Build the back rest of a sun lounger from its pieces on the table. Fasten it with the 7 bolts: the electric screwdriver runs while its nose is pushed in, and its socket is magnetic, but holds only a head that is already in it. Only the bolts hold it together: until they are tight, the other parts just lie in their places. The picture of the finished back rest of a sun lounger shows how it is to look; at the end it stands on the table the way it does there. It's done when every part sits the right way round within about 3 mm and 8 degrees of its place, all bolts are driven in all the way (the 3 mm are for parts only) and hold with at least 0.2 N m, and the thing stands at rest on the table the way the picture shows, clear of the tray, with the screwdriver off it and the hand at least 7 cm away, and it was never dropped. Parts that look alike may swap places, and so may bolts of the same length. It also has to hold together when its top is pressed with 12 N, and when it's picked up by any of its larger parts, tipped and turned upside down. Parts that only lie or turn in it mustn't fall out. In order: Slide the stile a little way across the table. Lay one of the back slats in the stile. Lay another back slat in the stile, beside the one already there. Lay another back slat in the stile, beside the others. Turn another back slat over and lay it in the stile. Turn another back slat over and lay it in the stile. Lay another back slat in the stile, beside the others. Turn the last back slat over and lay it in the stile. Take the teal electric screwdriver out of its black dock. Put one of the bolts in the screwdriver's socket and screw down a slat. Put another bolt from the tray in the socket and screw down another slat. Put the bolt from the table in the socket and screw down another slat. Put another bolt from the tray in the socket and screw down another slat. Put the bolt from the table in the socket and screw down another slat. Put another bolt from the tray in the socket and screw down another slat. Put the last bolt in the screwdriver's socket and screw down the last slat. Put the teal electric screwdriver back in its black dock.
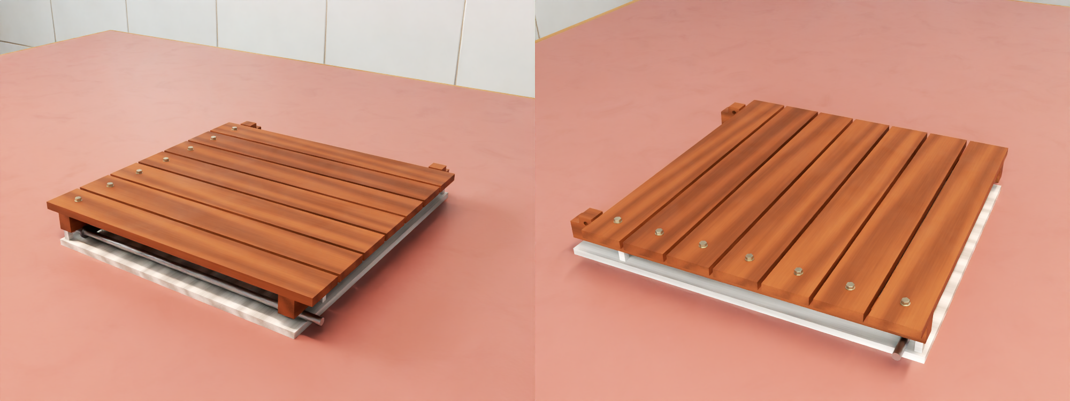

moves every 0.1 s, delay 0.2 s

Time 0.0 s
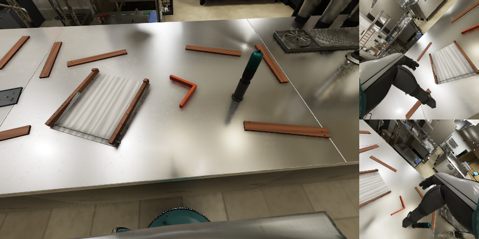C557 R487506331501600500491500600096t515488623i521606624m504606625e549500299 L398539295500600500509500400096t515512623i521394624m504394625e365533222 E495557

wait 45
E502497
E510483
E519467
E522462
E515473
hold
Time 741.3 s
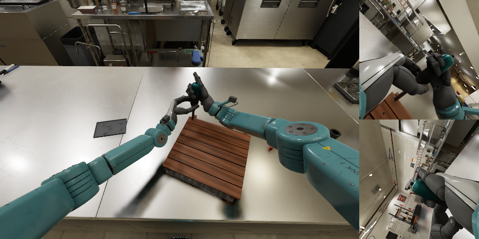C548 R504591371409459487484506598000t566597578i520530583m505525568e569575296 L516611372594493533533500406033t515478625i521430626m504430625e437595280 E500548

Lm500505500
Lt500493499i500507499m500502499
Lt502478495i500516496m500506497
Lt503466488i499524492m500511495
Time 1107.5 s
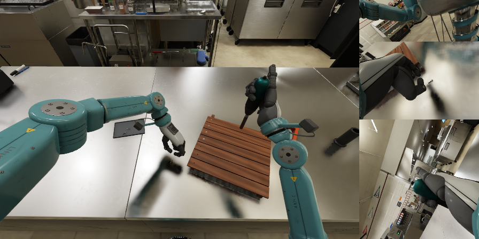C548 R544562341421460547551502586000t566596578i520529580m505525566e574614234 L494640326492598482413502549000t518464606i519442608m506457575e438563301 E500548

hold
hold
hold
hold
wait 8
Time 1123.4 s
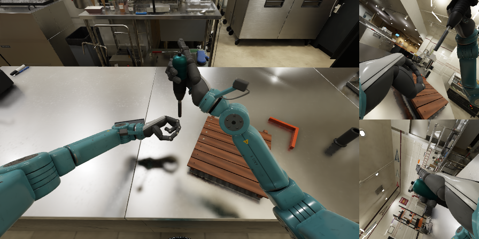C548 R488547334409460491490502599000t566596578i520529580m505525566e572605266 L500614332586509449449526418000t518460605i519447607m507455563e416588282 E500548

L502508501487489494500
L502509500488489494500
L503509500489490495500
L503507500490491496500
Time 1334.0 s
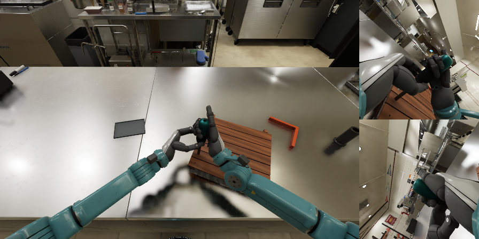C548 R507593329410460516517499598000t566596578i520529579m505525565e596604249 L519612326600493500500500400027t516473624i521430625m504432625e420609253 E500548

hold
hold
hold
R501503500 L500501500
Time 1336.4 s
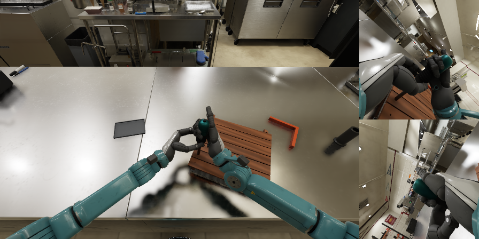C548 R507594329409460516517499598000t566596578i520529579m505525565e596604250 L519613326600493500500500400027t516473624i521430625m504432625e420609252 E500548

hold
Le487489517
Li500524492
hold
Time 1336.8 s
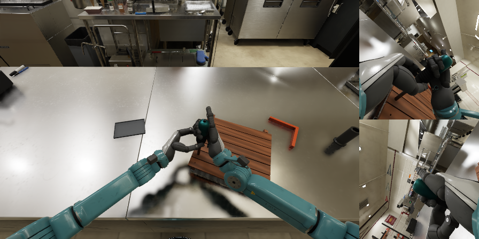C548 R507594328409460516517499598000t566596578i520529579m505525565e596604250 L519613326600493500500500400027t515473624i520430625m504432625e420609252 E500548

hold
R501503500
hold
hold
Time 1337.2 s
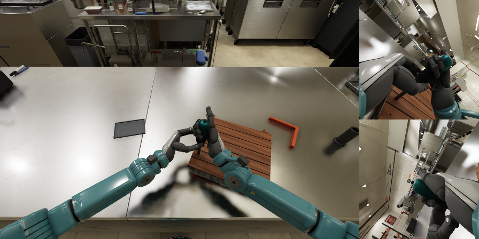C548 R507594329409461516517499599000t567596578i520529579m505525565e596604250 L519613326600493500500500400027t515474624i521430625m504432625e417607257 E500548

R501503501
hold
R501504500
hold
R501503500
L500501500
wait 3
R501504501
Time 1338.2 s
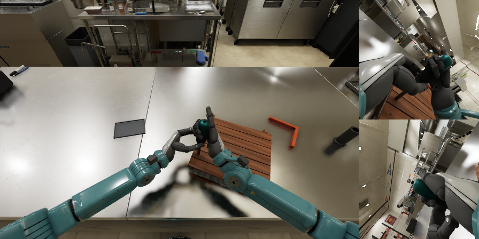C548 R507595329409461516517499598000t567596578i520529579m505525565e596604250 L519613326600493500500500400027t515473624i521430625m504432625e417607257 E500548

hold
R501503500
R501503500
L499501500
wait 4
R501502501 L500500500
R501501501 L500499500
R501499500 L499497500t501482495i500513497m501506498
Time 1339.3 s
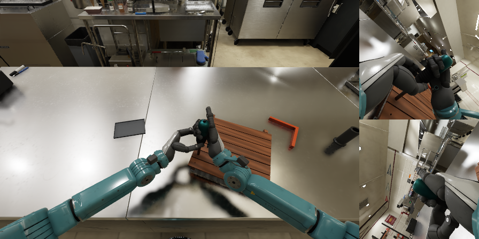C548 R507595329409461516517499598000t567596578i520529579m505525565e596604250 L519613326600493500500500400027t515473624i521430625m504432625e417607257 E500548

R501498500 L499496500t499500500i500501500m500501500
R501498500 L500496501t500501500i500499500m500499500
Lt500501500i500499500m500499500
R500499500 Lt500501500i500498500m500498500
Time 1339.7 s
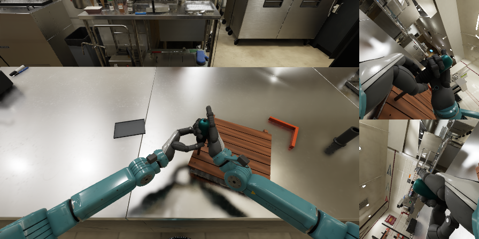C548 R507594328409461516517500598000t567596578i520529579m505525565e596604249 L518612326600493500500500400030t515475624i521429625m504431625e417606256 E500548

L500498500500500500500t501501500i500497500m500497500
R500499500500498500500 L496499500t501509500i500491500m500491500
R500499499500497499500 L490501499t501515499i500488500m500488500
R500499499500496499500 L483502499t500512500i500492500m500492500
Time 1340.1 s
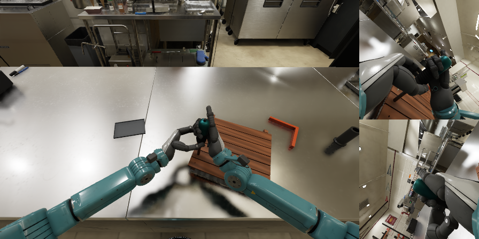C548 R507594328410460515517500599000t566596578i520529579m505525565e596604249 L518611326600493500500500400036t515478624i521426625m504428625e417607256 E500548

R500498499501496499500 L476502499t500505500i500498500
R500498499501496499500 L472501500
R499497499500496499500 L472502500t500498500
R500496499 L476502500
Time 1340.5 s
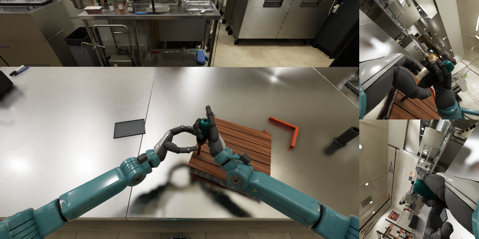C548 R507594328409460510511500599000t566596578i520529579m505525565e599601252 L510612326600493501500499400058t515490624i521417625m504418625e411604256 E500548

R500496499 L481502500
R500495499 L488501500e488491504
R500498500500501499500 L495501499
R501499501500503499500
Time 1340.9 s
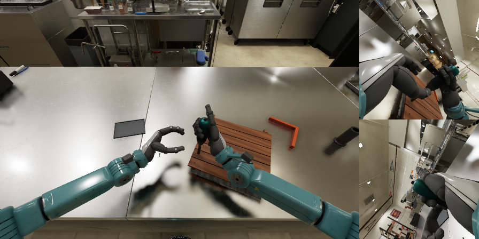C548 R507592327409460508509500600000t566596578i520529579m505525565e600600254 L501613326600493500500500400056t516489624i521417625m504418625e403600256 E500548

R500498501 L500500500
R499499500500502499500
hold
R500499500
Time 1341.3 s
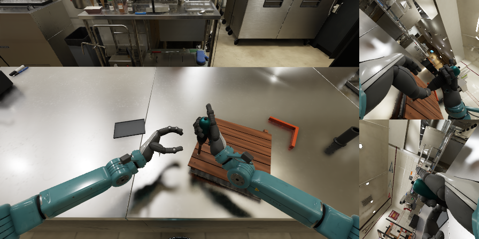C548 R508591328409460510511499599000t566596578i520529579m505525565e599601252 L500613326600493500500500400056t516489624i521417625m504418625e401598257 E500548

hold
hold
R500500500
hold
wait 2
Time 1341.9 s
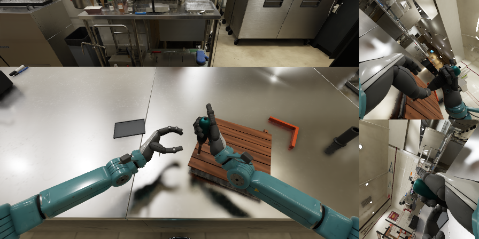C548 R508591328409460511512499599000t566596578i520529579m505525565e599601251 L500613326600493500500500400056t516489624i521417625m504418625e401598257 E500548

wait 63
Lt499504501i499496501m500507497
Lt499512501i497487501m501525485
Lt500518500i496482499m502535466
Lt501518498i496483497m502527458
Lt500512498m502512468
Lm501503484
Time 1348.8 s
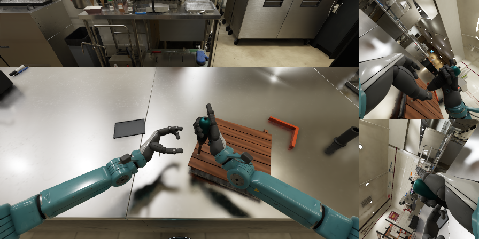C548 R508591328409460511512499599000t566596578i520529579m505525565e599601251 L500613326600493500500500400059t515497625i519408627m504437615e401598257 E500548

Lm500501494
hold
hold
hold
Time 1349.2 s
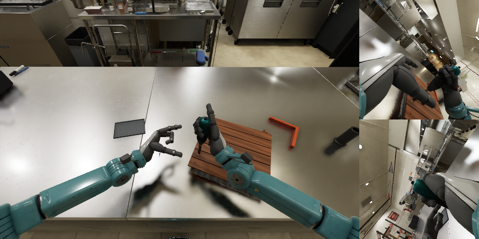C548 R508591328409460511512499599000t566596578i520529579m505525565e599601251 L500613326600493500500500400071t515512623i516394624m506457575e401598257 E500548

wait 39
Lt500498501i499508502
R500498500 L500495500499499501500t500493501i499514502
R500495500 L500489501498498503500t501489501i500517496
R501491500 L499479501497497507500t500487501i500512493
R503487501500501500500 L499469501495495510500i500510486
R510482503500503500500 L499462501494493512500t500495499i501511487e523524470
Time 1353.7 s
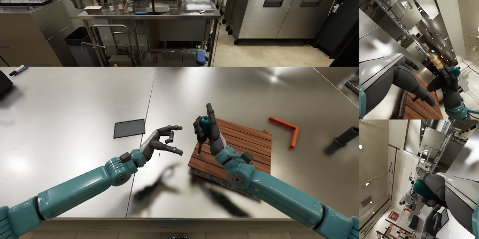C548 R508591328409460511512499599000t566596578i520529579m505525565e599601251 L500611326600495502502498400059t515507624i515409625m506457575e401599255 E500548

R517479505500505499500 L498460502493492514500t500499497i501510490
R527477508500508499500e506501483 L497462504492491515500t500495493i501510496
R534475510500511499500 L498466504491490516500t500490485i501509499
R537474511500512499500 L498470503492490516500t501489484i502512500
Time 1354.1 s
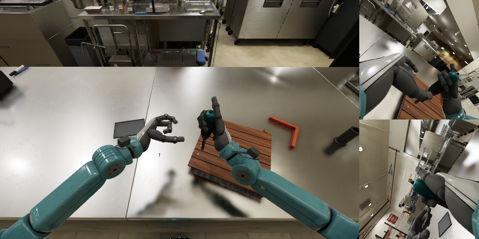C548 R512584329409460515516499599000t566596578i520529579m505525565e600602248 L500596327599512510511491401041t515496625i516424609m506457575e408606246 E500548

R537475512500512500500 L498474502492491515500t501490488i501510500
R536476512500512500500 L499479503492491515500t501491495i500505500
R536476512500512499500 L499484503492491516500t501490499i500503500
R534479511500511499500 L499488503491491516500t501490500
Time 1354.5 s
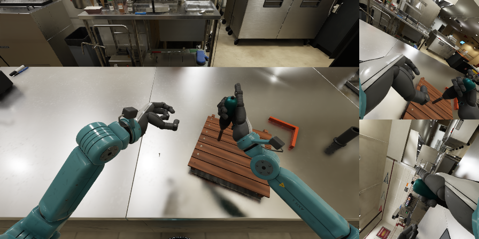C548 R527573335413461529532499595000t566596578i520529579m505525565e598605239 L498584329591536521528484405021t516483608i518437608m506457575e419608255 E500548

R530482509500510500500 L500492503491492515500t501490500e516479540
R521487506500507500500 L500497503492492515500t500498499i500503499e507472540
R512492504500505500500 L499502504492491516500t501496497i502508496m500500498e502468538
R505495502 L499507504492491516500t501489494i503514492m500500497e502468534
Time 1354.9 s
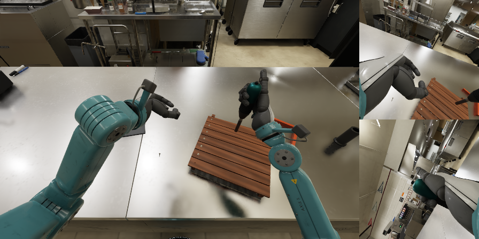C548 R541564340418461542546499589000t566596578i520529579m505525565e582613233 L497579331578557526544480412008t517471607i518440608m506457575e428601272 E500548

L500511504491492516500t502483492i503515490m500500497e503469529
L500516504491492515500t500502503i499492504m500499502e502468526
L500519503492492515500t500503504m500500502e496458529
L499525504492491515500m500500502e495454528
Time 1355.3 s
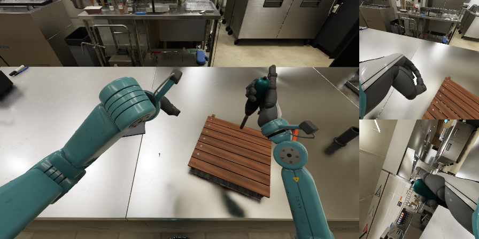C548 R544562341420461546550499587000t566596578i520529579m505525565e578614233 L497582332561574527557482420000t518463603i520450602m506457572e429588286 E500548

L499529506492491515500i499497501e503459522
L500534505491491515500e513471515
L501537504491491515500e520483510
L500537504493492514500e522492506
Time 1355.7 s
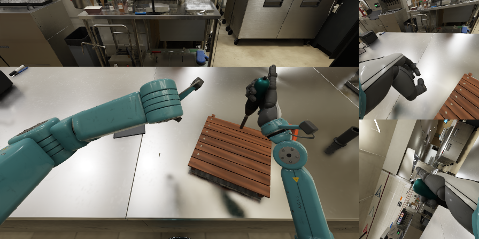C548 R544562341420461546550499586000t566596578i520529579m505525565e578614233 L496594334537590524572489432002t518465607i519440608m506457574e428571297 E500548

L500535503494494512500e520493504
L500526502495496508500e516494503
L500516501497497505500
L500508500e506498501
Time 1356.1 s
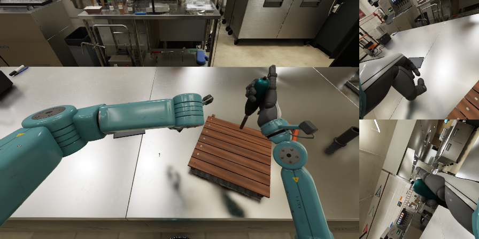C548 R544562341420461546550499586000t566596578i520529579m505525565e578614233 L495610336515598516581497442002t518465607i518441607m506457574e437566300 E500548

hold
L500500500500500500500
hold
hold
